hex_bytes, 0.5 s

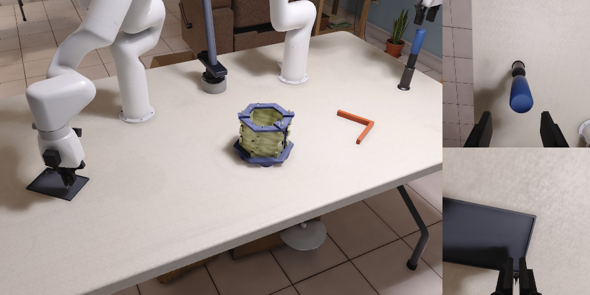R -421 753 835, 0 100 0, 99 0 -13, 6. L 733 528 1437, 0 100 0, -86 0 -51, 56. Camera 1572, 0 62 79, 100 0 0

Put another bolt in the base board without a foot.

615C3C54583F7D448DFFC8028028008008008015FE
